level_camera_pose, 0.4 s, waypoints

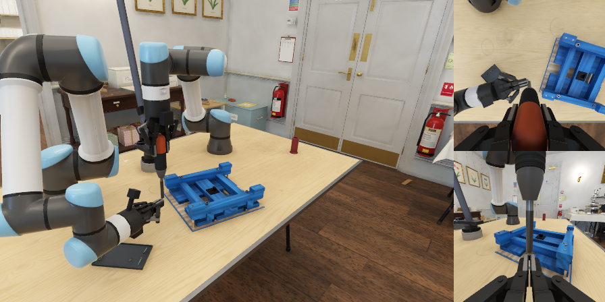R -205 516 775, 46 8 88, 89 0 -46, 2. L -192 324 799, 1 100 0, 68 0 74, 36. Camera 624, 1 38 92, 100 -4 0
R449629444546508588589500454002 L452581450501600500568500574036

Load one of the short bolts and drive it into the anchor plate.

R449629444546508588589499454001 L452583450501600500568500574001
